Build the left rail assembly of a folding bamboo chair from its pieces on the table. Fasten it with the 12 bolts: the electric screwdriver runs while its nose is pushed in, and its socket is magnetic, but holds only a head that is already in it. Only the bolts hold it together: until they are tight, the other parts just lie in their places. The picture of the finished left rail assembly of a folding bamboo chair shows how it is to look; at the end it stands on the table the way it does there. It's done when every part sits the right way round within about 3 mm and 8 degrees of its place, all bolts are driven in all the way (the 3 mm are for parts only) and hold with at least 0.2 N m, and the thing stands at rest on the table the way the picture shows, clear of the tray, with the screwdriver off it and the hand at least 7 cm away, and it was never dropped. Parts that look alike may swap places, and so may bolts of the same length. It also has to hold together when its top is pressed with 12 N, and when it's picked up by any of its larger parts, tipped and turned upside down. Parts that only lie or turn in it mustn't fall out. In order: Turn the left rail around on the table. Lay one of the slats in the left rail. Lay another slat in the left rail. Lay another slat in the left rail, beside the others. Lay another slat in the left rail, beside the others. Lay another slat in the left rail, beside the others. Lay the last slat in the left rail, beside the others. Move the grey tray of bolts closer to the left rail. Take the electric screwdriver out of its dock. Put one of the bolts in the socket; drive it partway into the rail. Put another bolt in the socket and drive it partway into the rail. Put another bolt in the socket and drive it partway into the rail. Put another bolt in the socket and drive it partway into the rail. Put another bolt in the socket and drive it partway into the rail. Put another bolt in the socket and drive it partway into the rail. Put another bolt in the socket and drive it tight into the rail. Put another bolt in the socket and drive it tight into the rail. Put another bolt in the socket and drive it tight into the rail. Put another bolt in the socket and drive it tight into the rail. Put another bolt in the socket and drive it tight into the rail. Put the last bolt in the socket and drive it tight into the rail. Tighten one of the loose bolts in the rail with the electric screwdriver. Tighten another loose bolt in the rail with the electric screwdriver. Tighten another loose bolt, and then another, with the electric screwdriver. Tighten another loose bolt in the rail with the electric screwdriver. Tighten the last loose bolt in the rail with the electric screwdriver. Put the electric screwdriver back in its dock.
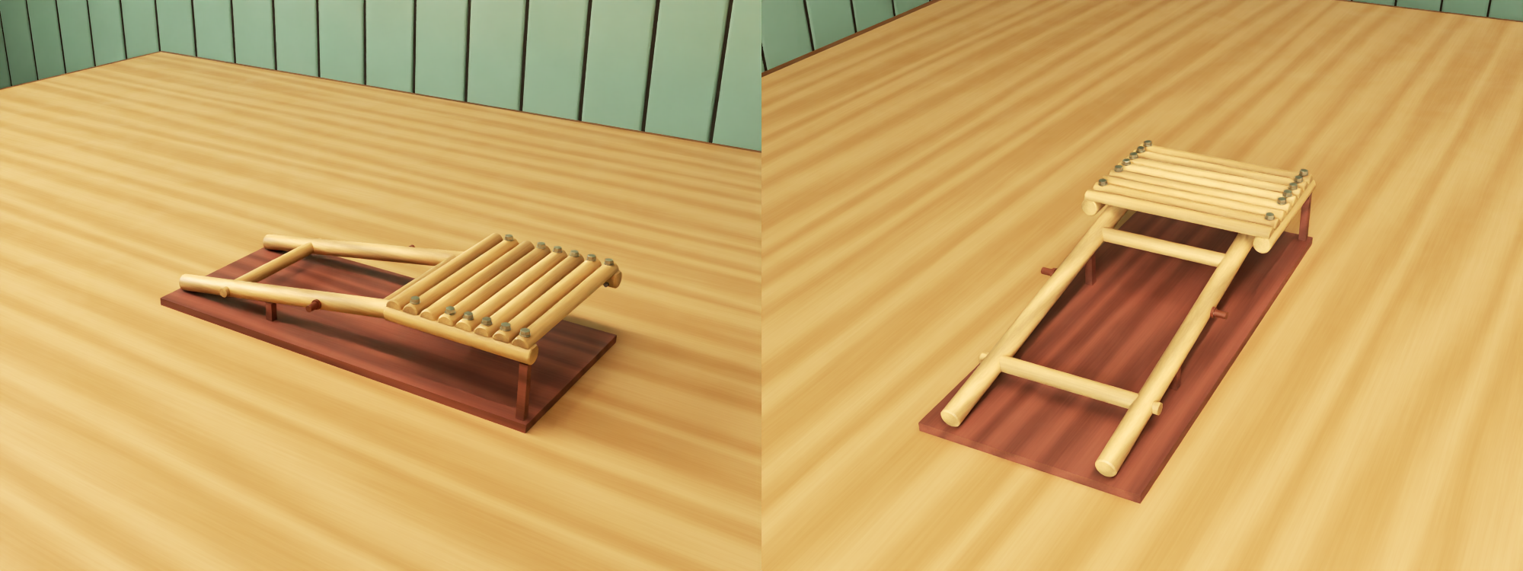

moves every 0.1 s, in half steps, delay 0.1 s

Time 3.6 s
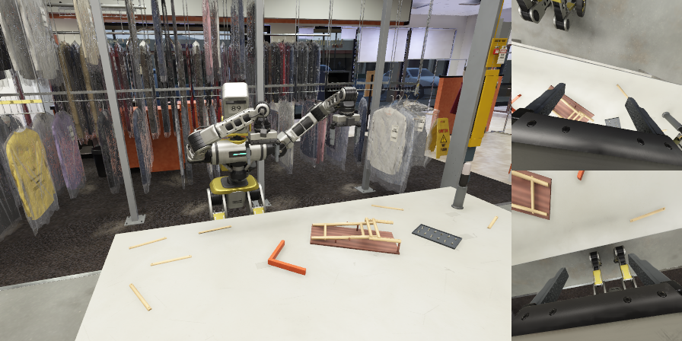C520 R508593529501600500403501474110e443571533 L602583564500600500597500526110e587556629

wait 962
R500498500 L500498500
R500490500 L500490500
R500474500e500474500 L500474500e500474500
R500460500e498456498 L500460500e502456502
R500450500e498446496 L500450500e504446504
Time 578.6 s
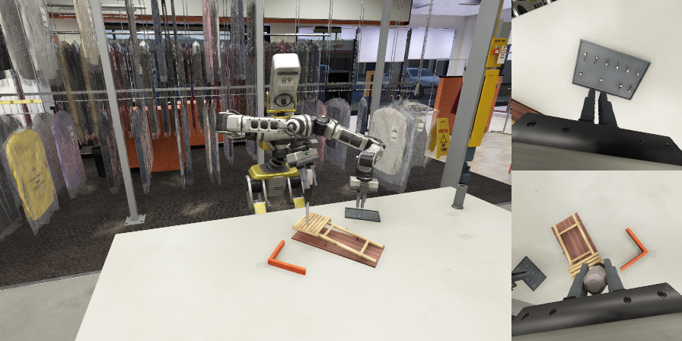C520 R549600476525592470422501437027e472552528 L613646525497600500597502474008e649597589

hold
L500500500
hold
hold
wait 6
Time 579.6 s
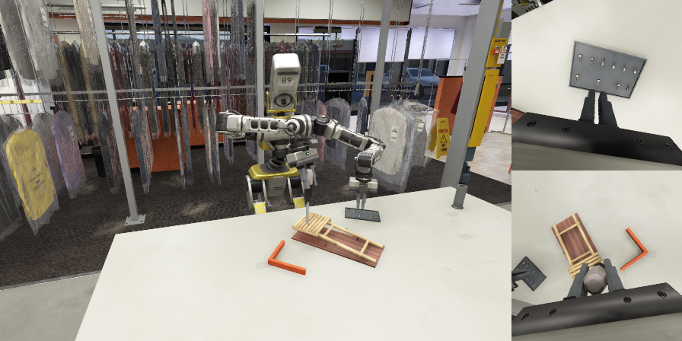C520 R549600476525592470422501437027e472552528 L614646525501600500596499471008e649597588

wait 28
R500500500 L500510500
R500502500 L500526502
R500506500 L500540502
R500508500 L502548498
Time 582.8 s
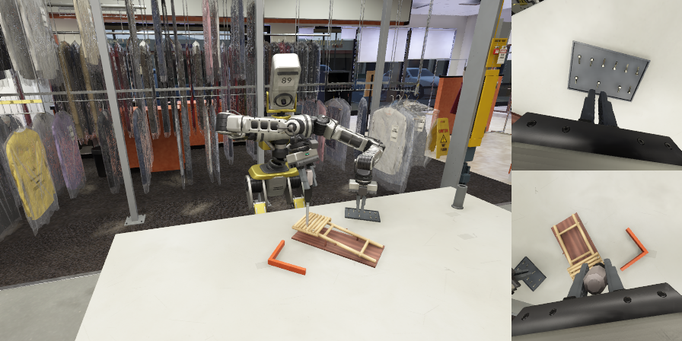C520 R549601476525592470422501437027e472552528 L614651525501600500596499471008e648598589

R500508500 L500542498
R500506500 L500526500
R500506500 L500514502
R500504500 L500508500
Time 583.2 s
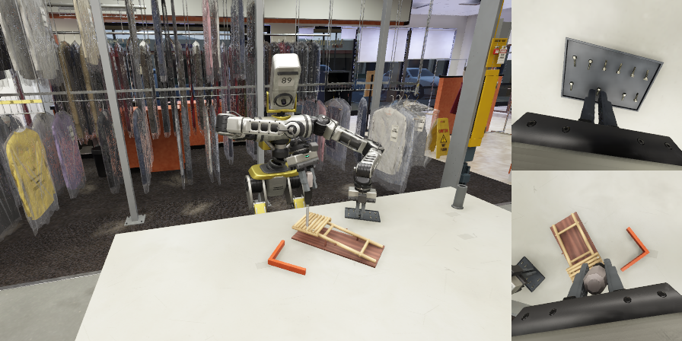C520 R549602476525592470422501437027e472553527 L614658525500600500596499471008e647601589

R500506500
hold
hold
R500504500 L500504500500500500497
hold
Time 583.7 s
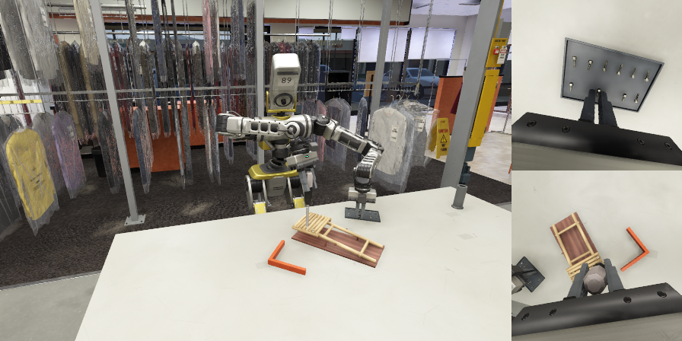C520 R549602476525592470422501437027e472553527 L614658525501600500596499471008e647601589

L502504500500500500497
hold
hold
hold
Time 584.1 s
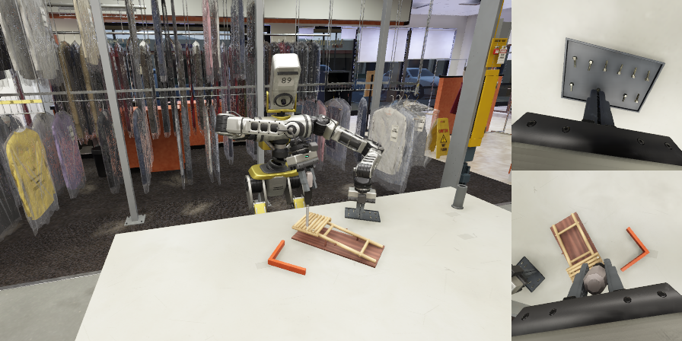C520 R549602476525592470422501437027e472553527 L614658525500600500595500470002e647601589

L502504500500500500504
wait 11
R500504500
R500502500
hold
R500500500
hold
R498500500
hold
R498500498
hold
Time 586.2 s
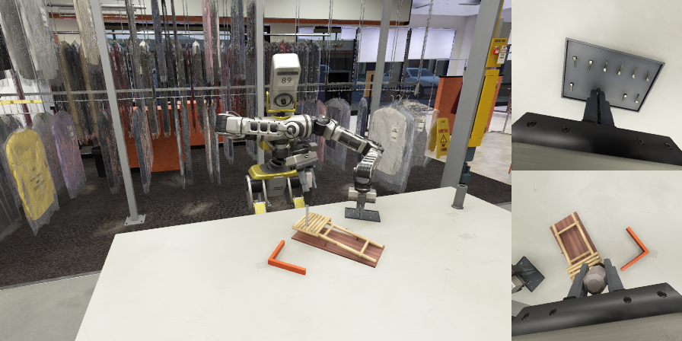C520 R549602476525592470422501437027e471553527 L614658525500600500595500470002e647601589

R500498500
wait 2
R502500500
hold
R502502500
hold
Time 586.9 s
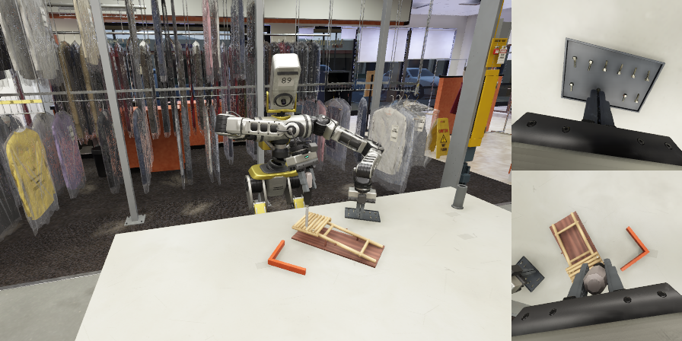C520 R549603476525592470422501437027e472553527 L614658525500600500595500470002e647601589

R502500500
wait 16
R500500500
hold
hold
R498500502
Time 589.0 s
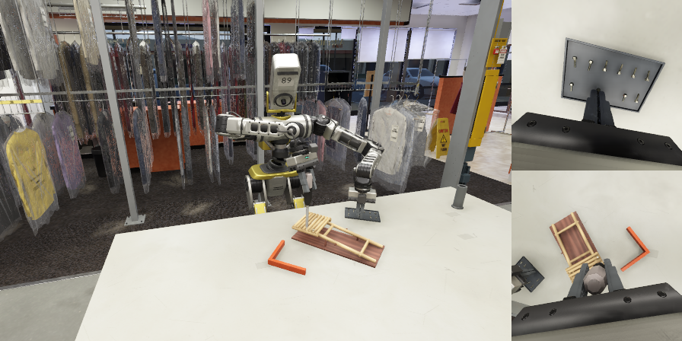C520 R549603476525592470422501437027e472553527 L614658525500600500595500470002e647601589

hold
R500502500
R500504500
R500504500
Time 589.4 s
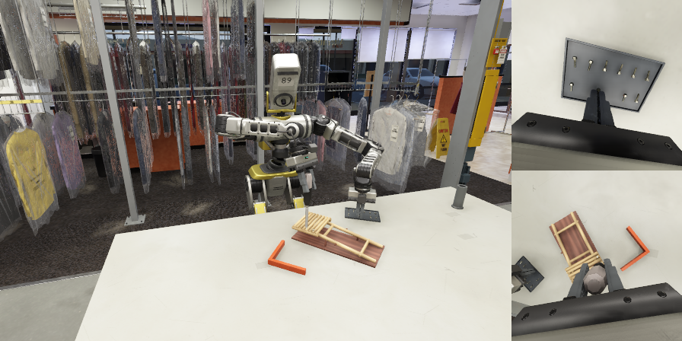C520 R549603477525592470422501437027e471553527 L614658525500600500595500470002e647601589

R500502500e500494500
hold
hold
hold
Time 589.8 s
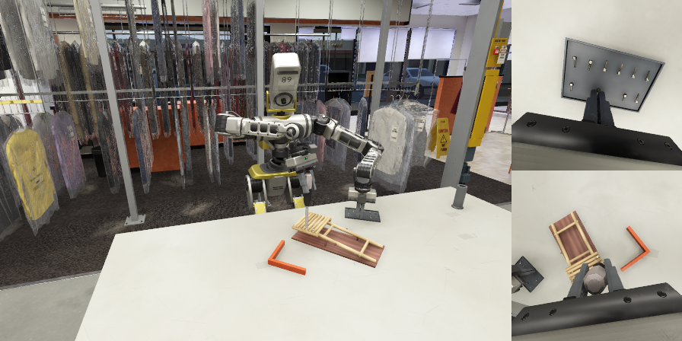C520 R549604477525592470422501437027e471553527 L614658525500600500595500470002e647600589

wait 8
R502502500
hold
R504502498
hold
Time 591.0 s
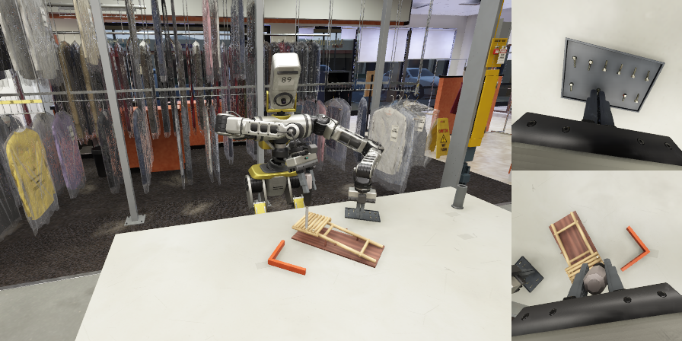C520 R549604477525592470422500437027e472553527 L614658525500600500595500470002e647600589

R504502500
hold
R502502502
R500502502
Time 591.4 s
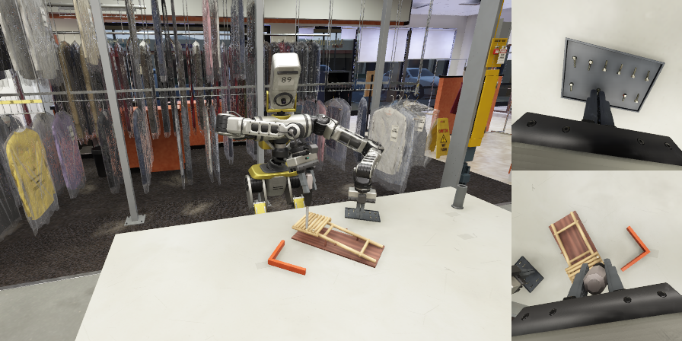C520 R549604477525592470422500437027e472553527 L614658525500600500595500470002e647600589

R498502500
R498502498
R498502496
hold
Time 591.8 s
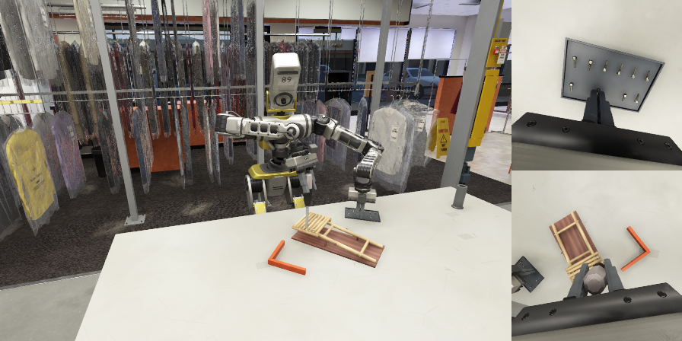C520 R549604477525592470422501437027e471553527 L614658525500600500595500470002e647600589

R500502496
R502502496
R504502498
hold
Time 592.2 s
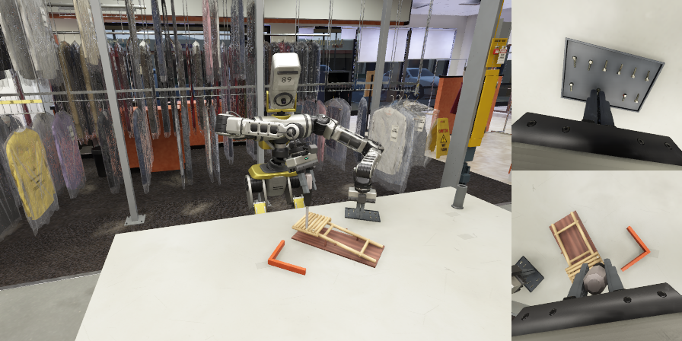C520 R549604476525592470422501437027e472553527 L614658525500600500595500470002e647600589

R502500500
hold
R500500502
hold
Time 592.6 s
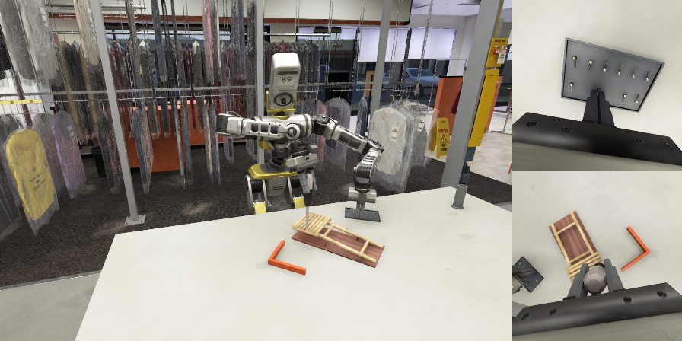C520 R549604476525592470422500437027e472553527 L614658525500600500595500470002e647600589

hold
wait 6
L500498500500496502500
R500502500 L500488498500490504500
R500504500 L494474494498480510500
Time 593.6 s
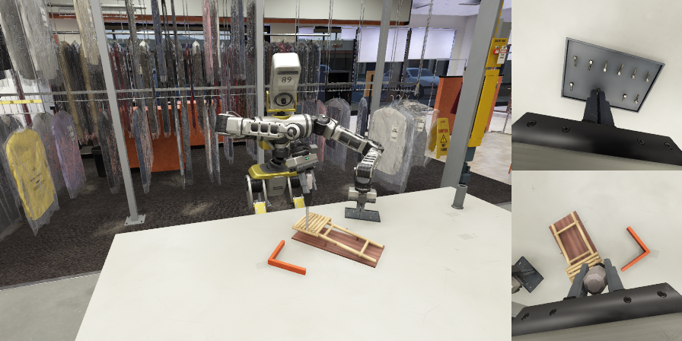C520 R549604476525592470422500437027e472553527 L614657525499600500597501474002e648600590

R500506498 L486464490498470516500
R500508498 L474466482502460522500
R502510500 L462472472504454526500
R502512500 L452478466504448528500
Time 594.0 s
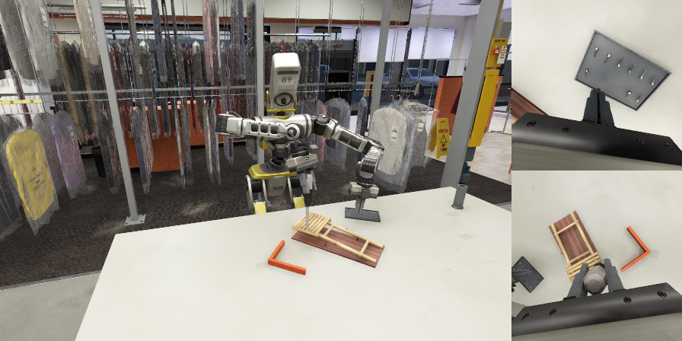C520 R549604476525592470422500437027e472553527 L609650521483599498599517503002e647600588

L446482462506444530500
R500510498 L442484458510444532500
L444484454512446532500
L444484456516448532500
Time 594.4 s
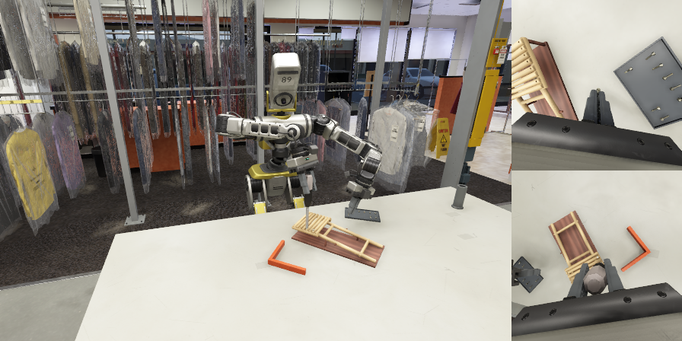C520 R549605476525592470422500437027e472553527 L596646512462592492582537544002e642603583

R500510500 L442482458518448534500
L442482458520450534500
L444482460522452534500
L446482460526454536500
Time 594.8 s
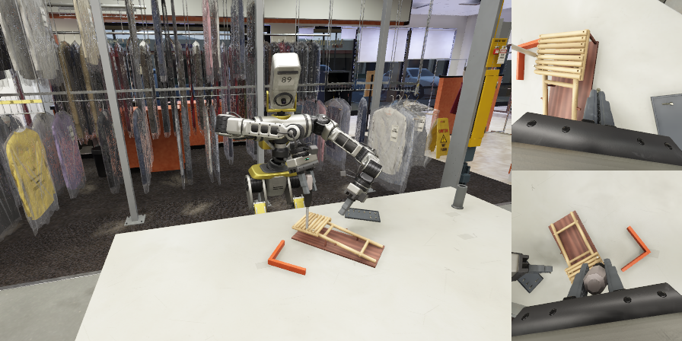C520 R549605476525592470422500437027e472553527 L585642504445583488552544573002e637605579

L448482458530454536500
L446482458532458536500
L444484458532460538500
L444490464534460538500
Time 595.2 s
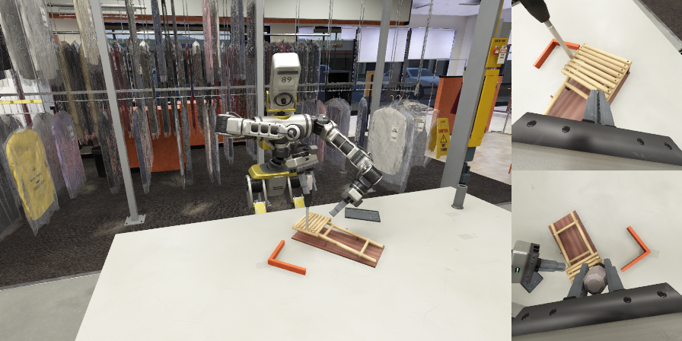C520 R549605476525592470422500437027e472553527 L571638493426566484507531595002e627609572

L444498472536464536500
L448506480532470532500
L454512486526476528500
L466516492518486518500
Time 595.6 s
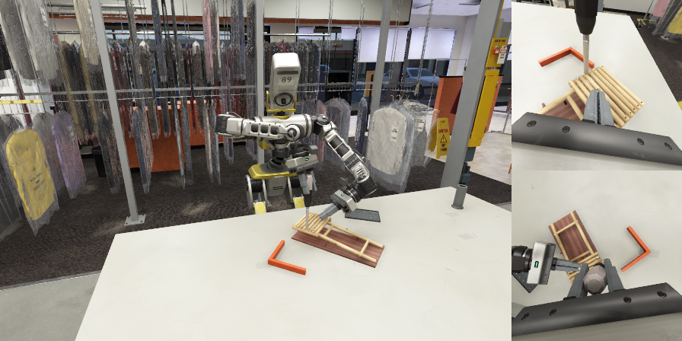C520 R549605476525592470422500437027e472553527 L560639488416550479479505598002e619613571

L480514494508494508500
L490512496
L494514498
R500508500 L498512498500500500500
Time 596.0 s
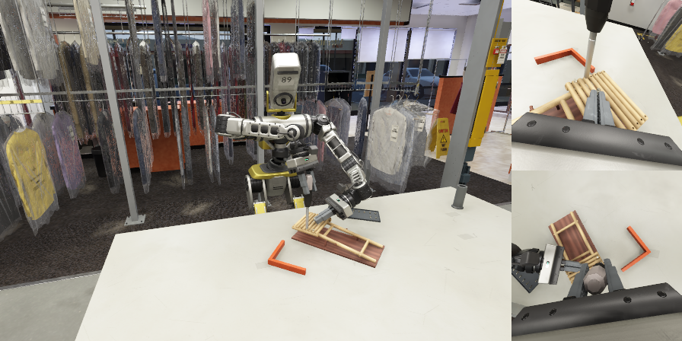C520 R549605476525592470422500437027e472553527 L557641488415547479476501597002e617614570

L500510500
hold
L500512500
L500512500502500498500
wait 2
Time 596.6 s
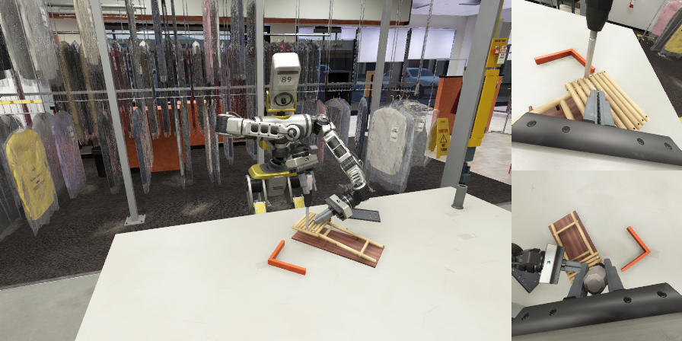C520 R549605477525592469422500437027e472553527 L557641487414546479476501597002e616615570

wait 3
R500506500
R500504500
R500500498
R500496498
R500484500 L500510500
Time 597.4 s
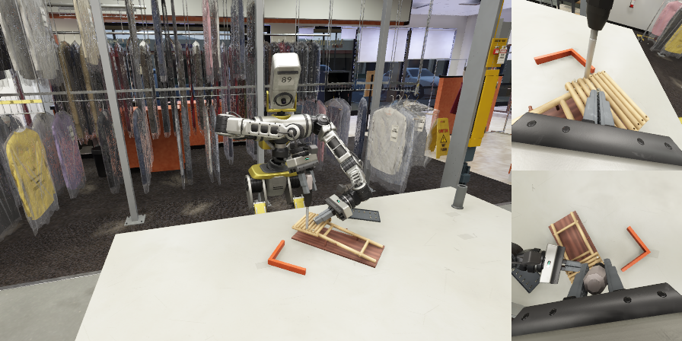C520 R549605477525592470422500437027e472553527 L557641487414546479476500597002e616615570

R502468500
R504456504 L504504500
R508454508 L508496502
R520450518e516470510 L520486512498500504500
